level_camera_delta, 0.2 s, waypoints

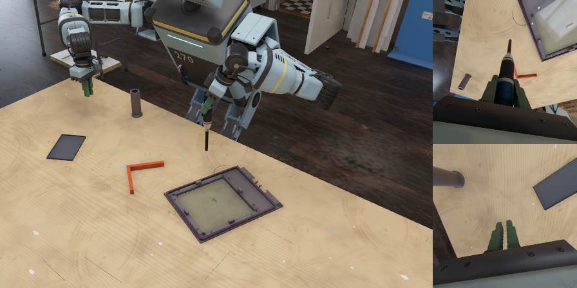R -465 858 1472, 0 100 0, -44 0 -90, 9. L -6 745 1213, -42 90 11, -24 0 -97, 30. Base. Camera 989, 2 59 80, 100 -4 0

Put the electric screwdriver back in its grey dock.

R500498500500500500501 L463485540500517500470 B500500500
